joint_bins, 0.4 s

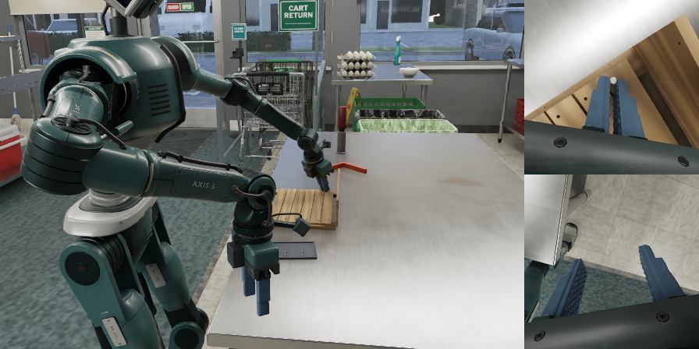R joints 79 72 -103 114 77 -70 15, 375 -335 151, 0 0 -100, 50 -87 0, 56. L joints 54 62 -88 61 66 -41 59, 488 571 33, 28 27 -92, 69 -73 0, 6. Torso joints 477. Base. Camera 496 -1068 631, -13 94 -32, 99 13 -2

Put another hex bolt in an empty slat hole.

128 128 128 128 128 128 128 130 128 128 128 128 128 128 128 49 128 128 128 128
